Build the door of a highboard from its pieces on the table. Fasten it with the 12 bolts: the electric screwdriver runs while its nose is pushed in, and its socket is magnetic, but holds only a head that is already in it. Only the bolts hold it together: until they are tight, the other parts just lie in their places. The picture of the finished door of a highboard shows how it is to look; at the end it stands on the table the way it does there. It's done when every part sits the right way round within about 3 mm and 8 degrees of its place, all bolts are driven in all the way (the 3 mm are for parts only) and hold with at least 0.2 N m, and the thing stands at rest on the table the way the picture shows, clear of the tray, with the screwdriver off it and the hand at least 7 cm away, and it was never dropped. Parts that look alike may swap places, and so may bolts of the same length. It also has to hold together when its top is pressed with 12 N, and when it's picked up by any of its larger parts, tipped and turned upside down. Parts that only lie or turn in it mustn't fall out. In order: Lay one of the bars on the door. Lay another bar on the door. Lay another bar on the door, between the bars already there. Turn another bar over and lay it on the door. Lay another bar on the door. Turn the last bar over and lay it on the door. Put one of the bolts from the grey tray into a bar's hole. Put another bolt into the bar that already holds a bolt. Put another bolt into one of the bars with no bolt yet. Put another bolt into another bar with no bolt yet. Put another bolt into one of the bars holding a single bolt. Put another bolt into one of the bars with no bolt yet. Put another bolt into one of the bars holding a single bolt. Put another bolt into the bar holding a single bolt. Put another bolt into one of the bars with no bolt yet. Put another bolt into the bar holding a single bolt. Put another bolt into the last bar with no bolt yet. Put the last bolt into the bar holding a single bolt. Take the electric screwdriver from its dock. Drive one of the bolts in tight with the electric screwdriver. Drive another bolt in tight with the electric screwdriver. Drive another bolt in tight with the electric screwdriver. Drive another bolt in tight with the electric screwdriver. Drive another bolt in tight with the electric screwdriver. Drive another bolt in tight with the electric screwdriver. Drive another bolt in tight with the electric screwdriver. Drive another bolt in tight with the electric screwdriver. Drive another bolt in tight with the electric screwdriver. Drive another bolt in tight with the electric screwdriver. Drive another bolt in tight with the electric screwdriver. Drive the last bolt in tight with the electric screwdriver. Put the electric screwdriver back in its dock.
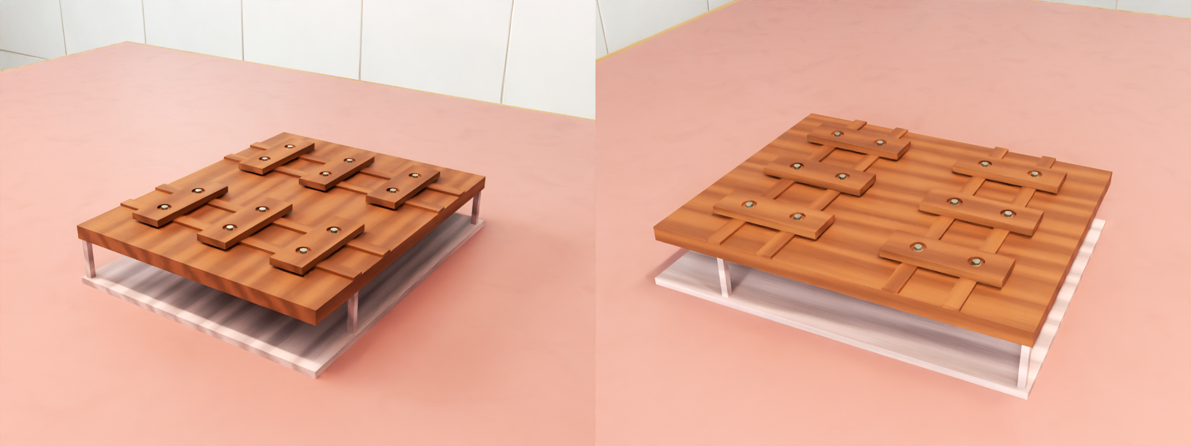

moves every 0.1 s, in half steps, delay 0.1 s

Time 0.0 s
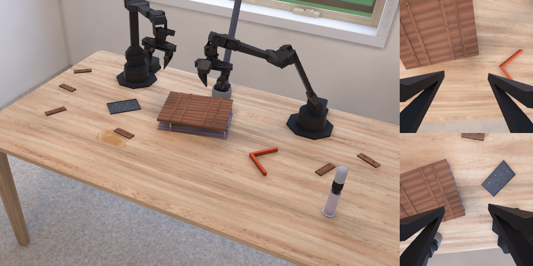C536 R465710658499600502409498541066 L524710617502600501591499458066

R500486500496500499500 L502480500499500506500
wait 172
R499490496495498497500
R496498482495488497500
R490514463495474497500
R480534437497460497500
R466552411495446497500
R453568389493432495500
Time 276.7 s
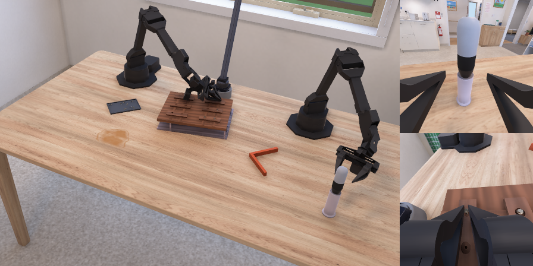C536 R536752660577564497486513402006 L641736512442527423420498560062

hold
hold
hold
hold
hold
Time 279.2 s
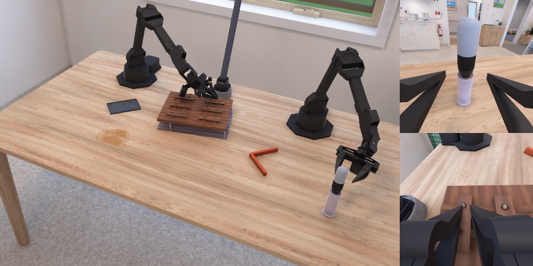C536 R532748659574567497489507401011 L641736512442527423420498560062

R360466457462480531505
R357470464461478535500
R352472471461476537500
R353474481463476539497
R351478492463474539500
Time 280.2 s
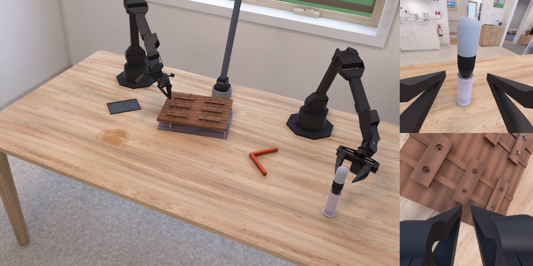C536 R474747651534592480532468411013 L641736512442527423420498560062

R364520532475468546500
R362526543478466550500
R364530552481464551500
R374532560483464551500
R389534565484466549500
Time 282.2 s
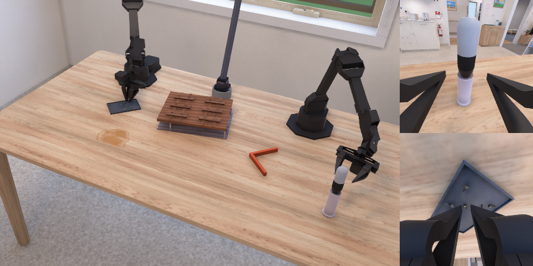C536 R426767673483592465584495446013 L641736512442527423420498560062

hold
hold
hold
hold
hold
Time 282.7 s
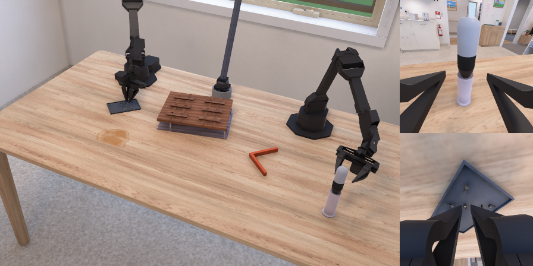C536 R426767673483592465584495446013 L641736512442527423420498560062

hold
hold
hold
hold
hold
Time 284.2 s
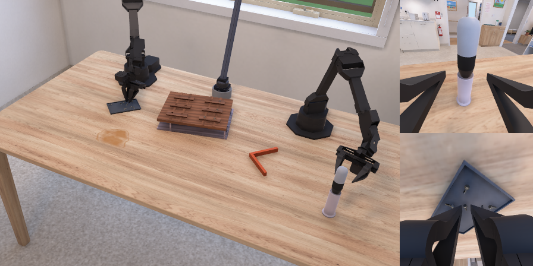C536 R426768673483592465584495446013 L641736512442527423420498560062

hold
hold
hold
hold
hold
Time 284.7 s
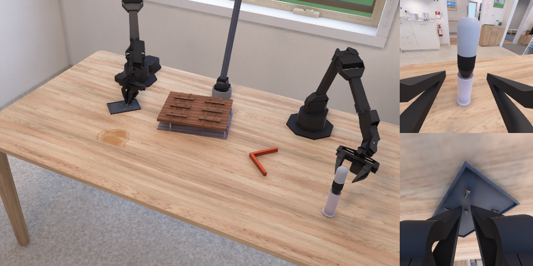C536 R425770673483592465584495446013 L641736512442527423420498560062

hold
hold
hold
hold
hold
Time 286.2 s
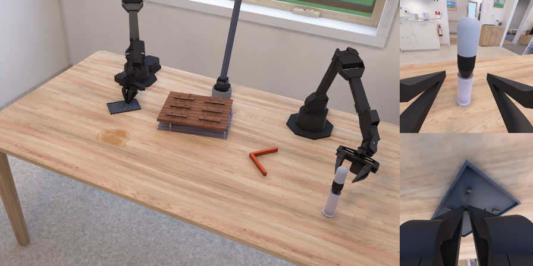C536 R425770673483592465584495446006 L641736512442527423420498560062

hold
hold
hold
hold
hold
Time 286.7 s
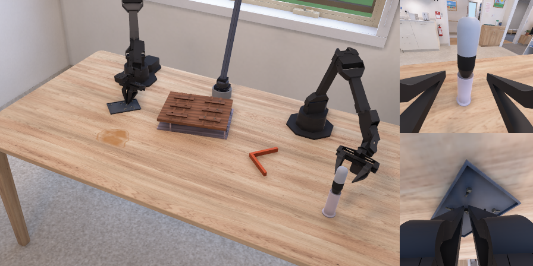C536 R425770673483592465584495446006 L641736512442527423420498560062

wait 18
R500502500
R501494494498500500500
R501484487496500499500
R503476485
R506466482493502497500
R514454470492506492500
R526444459493512485500
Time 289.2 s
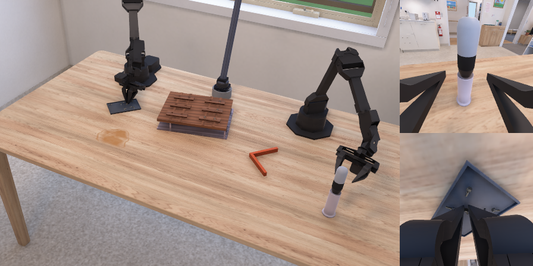C536 R425769673483592465584495446006 L641736512442527423420498560062

R547440443494522475500
R566436428497530466500
R581438421499536457500
R591442419502538454500
R601444418503542450500
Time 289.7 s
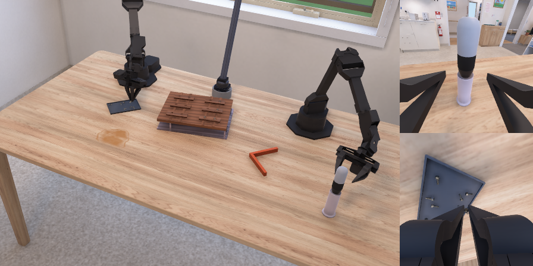C536 R433760665493594467573482434006 L641736512442527423420498560062

R611442420505542450500
R615442426507542449500
R616440433509540449500
R620442439511538448500
R627442443513538446500
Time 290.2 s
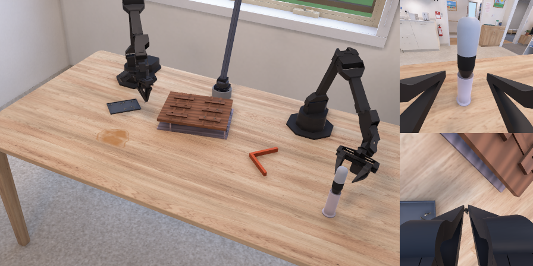C536 R452752652515595472541468415006 L641736512442527423420498560062

R634448450515536448500
R638454455517534447500
R640462459517532449500
R643470462519532449500
R651474471521532448500
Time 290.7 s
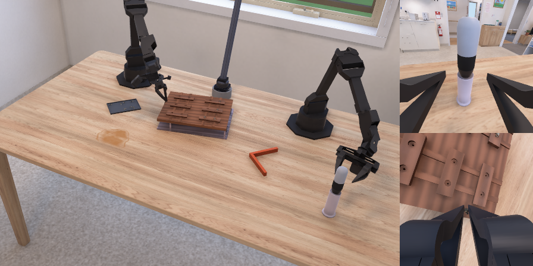C536 R476745643540589477506472404006 L641736512442527423420498560062

R657478480525530445500
R657476488525528447500
R650476494526526449500
R635480499525524454500
R620488504522520458500
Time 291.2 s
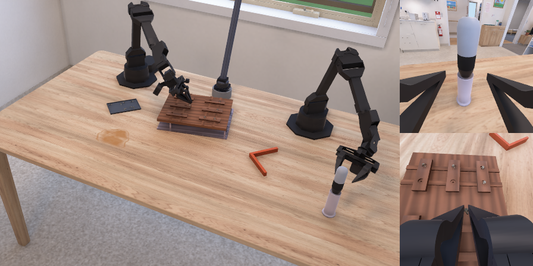C536 R504744641563576482480494402006 L641736512442527423420498560062

R592500508518514469500
R566508510512510479500
R539510508
R522508505
R511506506
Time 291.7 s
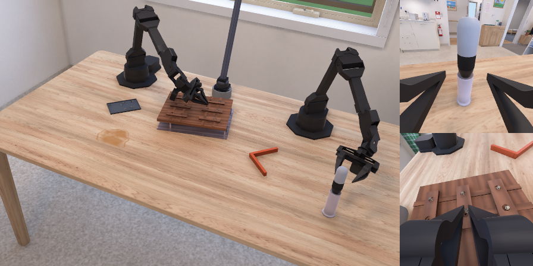C536 R520747643574566485471511405006 L641736512442527423420498560062

R508502507
hold
hold
R507492505
hold
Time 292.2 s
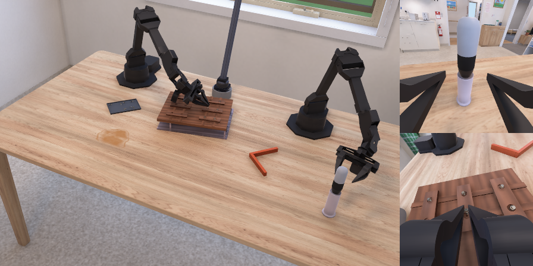C536 R521750643575565484470512405006 L641736512442527423420498560062

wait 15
R507492503
R505496503
R503500503
R503502505
R503502505500500498500
R508500508
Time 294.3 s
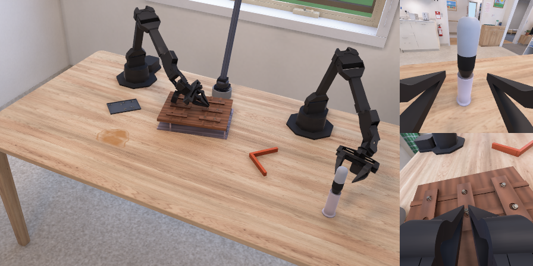C536 R521751644575565484470511405006 L641736512442527423420498560062

R510494508
R505490503
R497488497
R495488497
R497490497
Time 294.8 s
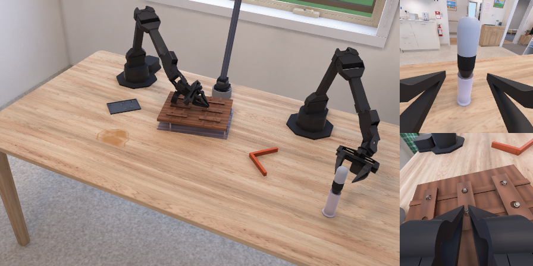C536 R521751644575565484469512406006 L641736512442527423420498560062

R505490503
R512492510
hold
R510492508
R501492504
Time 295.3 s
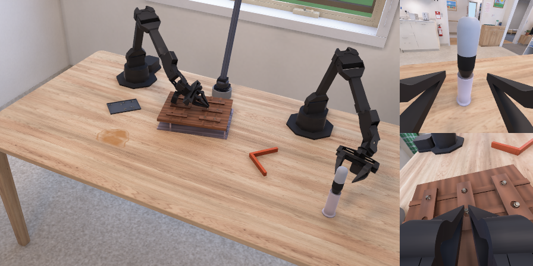C536 R521752644575565484469512406006 L641736512442527423420498560062

R493492497
R491492496
R493492497
R502494502
R511496506
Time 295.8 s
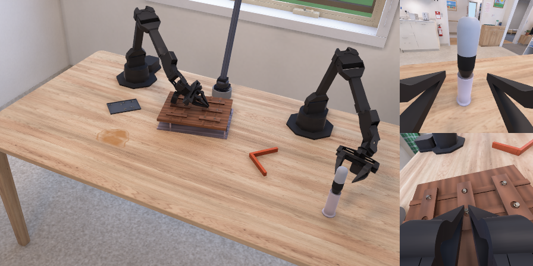C536 R521752644575564484470512405006 L641736512442527423420498560062

R514496507
R512496508
R507496505
R502496502
hold
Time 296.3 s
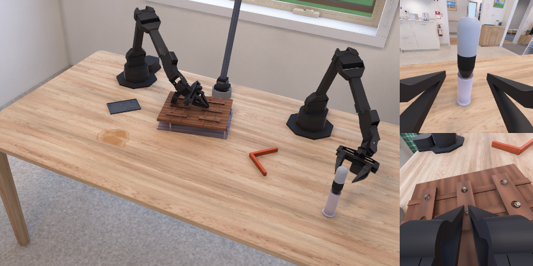C536 R521752644575565484469511405006 L641736512442527423420498560062

hold
hold
hold
hold
hold
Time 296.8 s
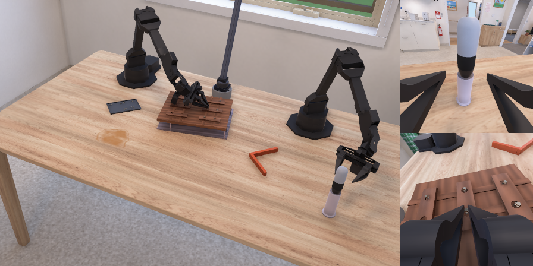C536 R521752644575564484470512405006 L641736512442527423420498560062

hold
hold
hold
hold
hold
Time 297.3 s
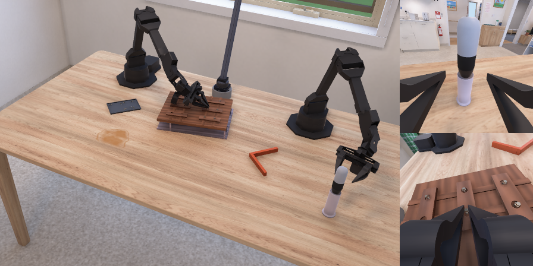C536 R521752644575564484470512405006 L641736512442527423420498560062

hold
hold
hold
hold
hold
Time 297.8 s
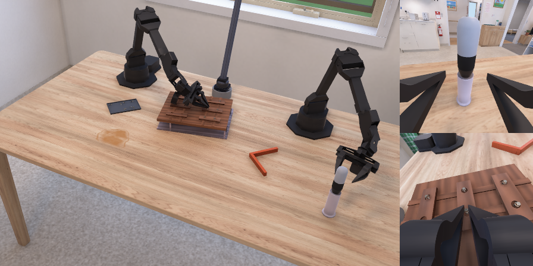C536 R521752644575564484470512405006 L641736512442527423420498560062

hold
hold
hold
hold
hold
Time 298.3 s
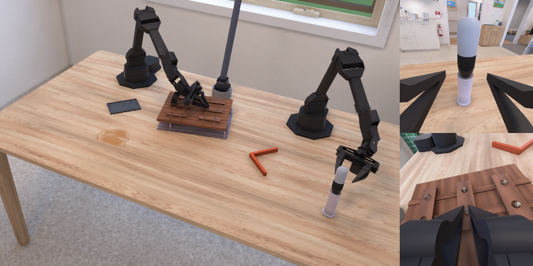C536 R521752644575564484470512405006 L641736512442527423420498560062

hold
hold
hold
hold
hold
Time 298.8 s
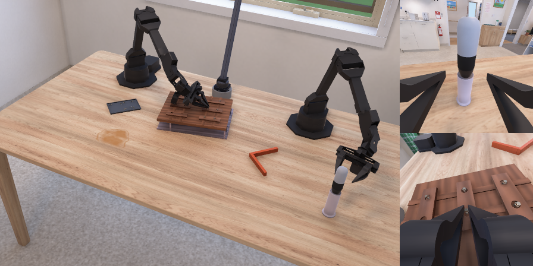C536 R521752644575564484470512405006 L641736512442527423420498560062

hold
hold
hold
hold
hold
hold
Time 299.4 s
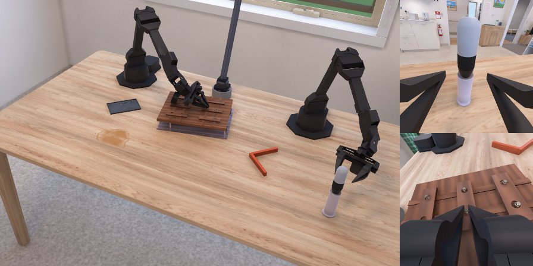C536 R521752644575564484470512405006 L641736512442527423420498560062

hold
hold
hold
hold
hold
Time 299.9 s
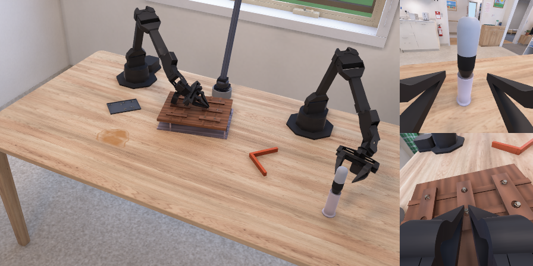C536 R521752644575564484470512405006 L641736512442527423420498560062

hold
hold
hold
hold
hold
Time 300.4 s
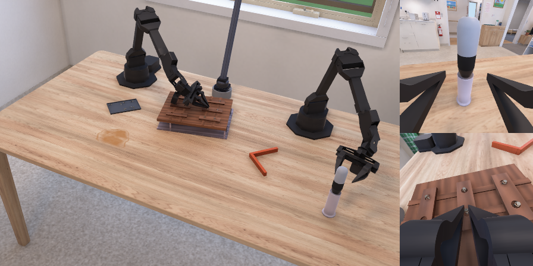C536 R521752644575564484470512405006 L641736512442527423420498560062

hold
hold
hold
hold
R502494502498498498515
R502494502498498498505
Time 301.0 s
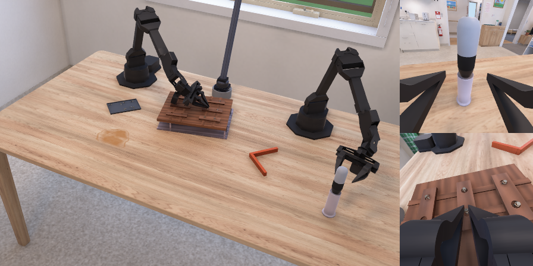C536 R521752644575564484470512405006 L641736512442527423420498560062

hold
hold
R500494498
R501476494497502497500
R504458489493502495500
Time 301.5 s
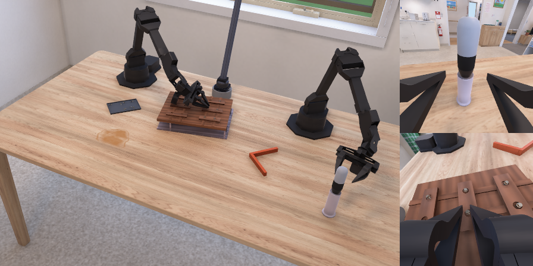C536 R521752644575564484471512405011 L641736512442527423420498560062

R501446485
R493438485491500498500
R476430485488496503500
R453428484486492509500
R417440487482486518500
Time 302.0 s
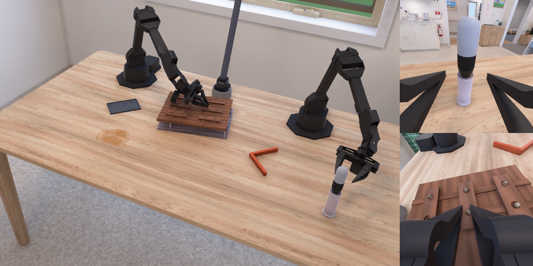C536 R521751645574565485471512405011 L641736512442527423420498560062

R386454492480480529500
R363466501480476537500
R351476510479472546503
R352480518480470547500
R358482523480468547496
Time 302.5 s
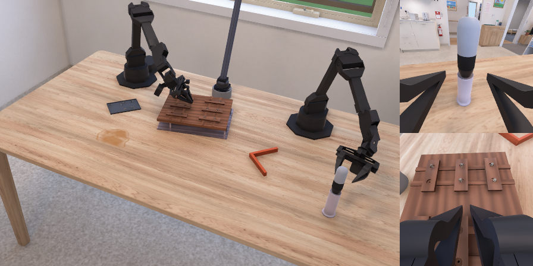C536 R500747645561579489484498401014 L641736512442527423420498560062

R358488533480468549500
R358494542481468551500
R358502552481468553500
R361510557481468553500
R371518563481466553500
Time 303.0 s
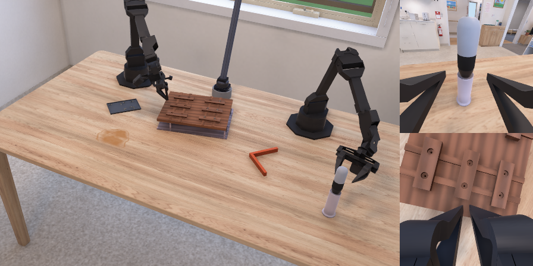C536 R472748652532594490510487401009 L641736512442527423420498560062

R380522567483466553500
R385528572483466555500
R389534580484466557500
R401536581485466554500
R415536578486468550500
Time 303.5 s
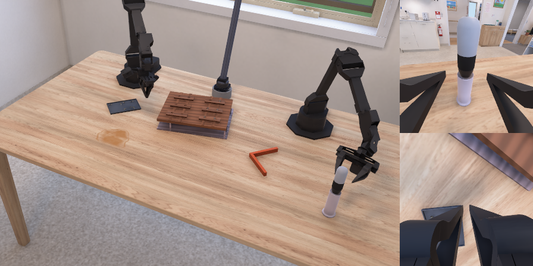C536 R447755667498599486536487408009 L641736512442527423420498560062

R431536566489472541500
R445534555491478533500
R463532537495484522500
R480530521497490513500
R489524506
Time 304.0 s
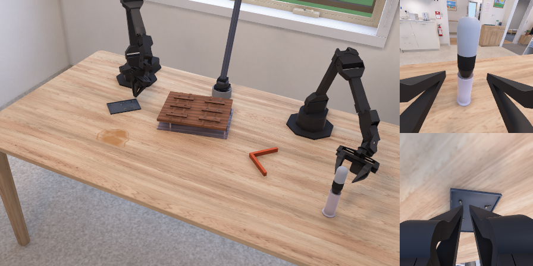C536 R433764680474594479553496416009 L641736512442527423420498560062

R494520501498498502500
R496512499
hold
hold
hold
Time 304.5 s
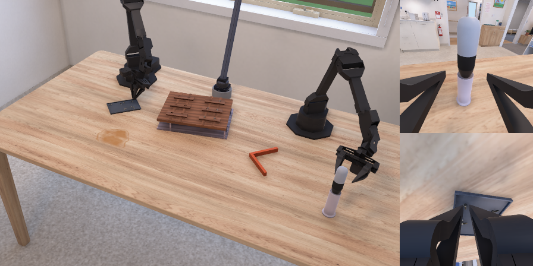C536 R432767681472593477556496417009 L641736512442527423420498560062

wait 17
R498502498
R496508499
R494514499
R492520500
R494520499
R494514499
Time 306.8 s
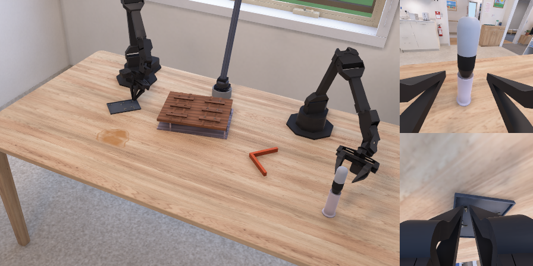C536 R432769681472593477556496417009 L641736512442527423420498560062

hold
hold
hold
R496504501
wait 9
R496504501502502500490
hold
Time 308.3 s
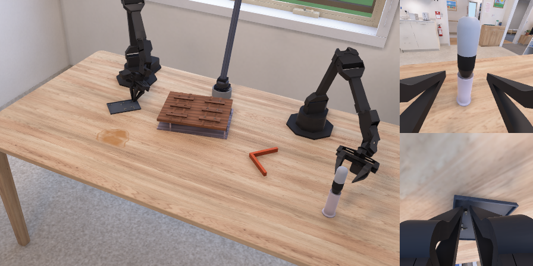C536 R431770681472593477556496417010 L641736512442527423420498560062

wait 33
R500500498500500500500
R504492491498500498500
R505482487496500499500
R507472484495502497500
R509462476494504493500
